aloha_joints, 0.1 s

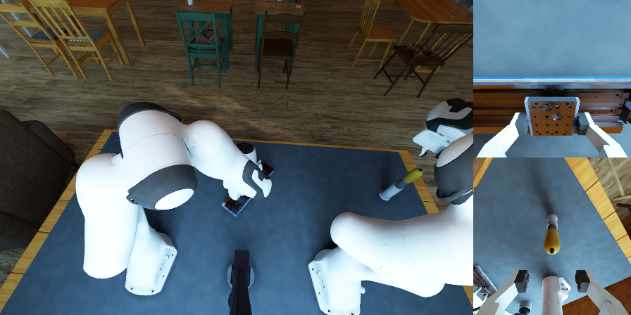R joints -30 -12 -12 136 -3 55 2, 405 -673 302, 0 0 -100, -67 -74 0, 58. L joints 78 22 -23 141 40 21 74, 357 0 54, -5 -7 -100, -83 56 0, 56. Camera -87 7 904, 58 5 -81, 9 -100 0
[1.366, 0.391, -0.410, 2.461, 0.702, 0.367, 1.294, 0.70, -0.532, -0.210, -0.201, 2.382, -0.050, 0.967, 0.036, 0.72]

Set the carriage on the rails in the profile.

[1.363, 0.396, -0.404, 2.461, 0.710, 0.363, 1.290, 0.58, -0.532, -0.211, -0.201, 2.382, -0.050, 0.968, 0.037, 0.72]
